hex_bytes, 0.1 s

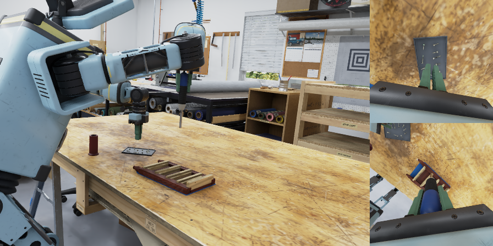R 0 104 1262, -1 100 0, 97 1 22, 32. L -204 371 1479, 0 100 1, 41 -1 91, 6. Base. Camera 447, 1 19 98, 100 -6 0

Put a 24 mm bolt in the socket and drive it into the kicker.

800800800800800800FFD8017E681D7FC7FEA58ECD800800800
